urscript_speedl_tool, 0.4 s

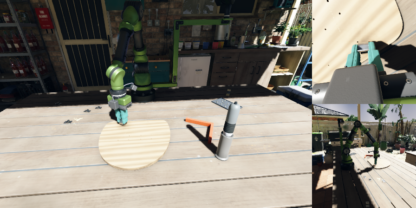R -163 373 558, 0 100 0, -89 0 46, 20. Camera 422, -1 47 88, 100 2 0

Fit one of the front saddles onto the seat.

speedl(in_tool([-0.002, -0.008, 0.010, 0.01, 0.01, -0.01]), a=5)
rq_move(207)
